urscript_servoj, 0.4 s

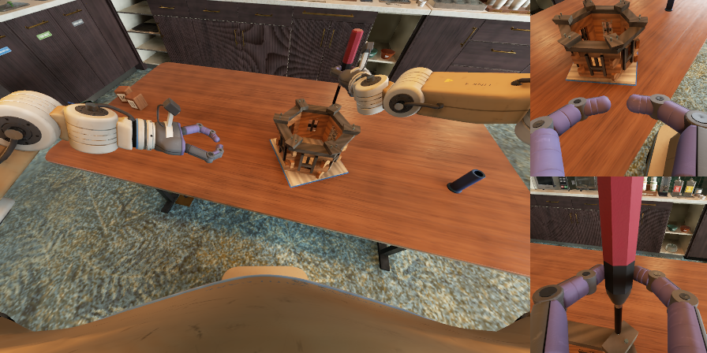R joints 97 31 -115 80 -6 -49 -153, 717 -264 315, 98 -7 -19, -7 -100 -2, 23, tips 0 -20 146, 0 20 146. L joints 50 49 -36 122 -60 -4 169, 422 112 268, 36 -79 -50, -91 -41 0, 15, tips 0 16 130, 0 -15 130. Torso joints 494. Base. Head 0 55. Camera 95 0 593, 57 0 -82, 0 -100 0
servoj([1.6867, 0.5457, -2.0031, 1.3975, -0.1014, -0.8482, -2.6715]) # right
rq_move(209) # right
set_thumb([0.000, -0.020, 0.146]) # right
set_index([0.000, 0.020, 0.146]) # right
servoj([0.8698, 0.8479, -0.6248, 2.1247, -1.0526, -0.0720, 2.9425]) # left
rq_move(225) # left
set_thumb([0.000, 0.016, 0.130]) # left
set_index([0.000, -0.015, 0.130]) # left
set_torso([0.494])
set_base([0.000, 0.000, 0.0000])
set_head([-0.0001, 0.9611])

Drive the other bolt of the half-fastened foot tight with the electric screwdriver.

servoj([1.6680, 0.5354, -2.0251, 1.3807, -0.0641, -0.8478, -2.6774]) # right
rq_move(239) # right
set_thumb([0.000, 0.006, 0.134]) # right
set_index([0.000, -0.018, 0.127]) # right
servoj([0.8709, 0.8464, -0.6258, 2.1210, -1.0532, -0.0712, 2.9407]) # left
set_head([0.0015, 0.9611])
